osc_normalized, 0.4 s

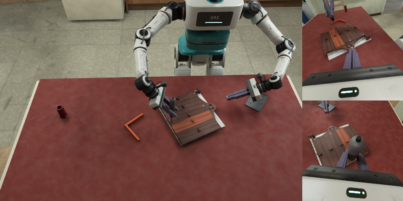R 643 -250 146, 14 63 -76, 98 -22 -1, 31. L 505 82 87, 0 -87 -50, -100 0 0, 2. Base. Camera 1405 -359 1235, -61 -1 -79, 0 100 -2

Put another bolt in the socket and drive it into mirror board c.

[0.000, 0.000, 0.036, 0.002, -0.002, 0.054, 0.99, 0.000, 0.000, 0.000, 0.000, 0.000, 0.000, 0.93, 0.000, 0.000, 0.000]
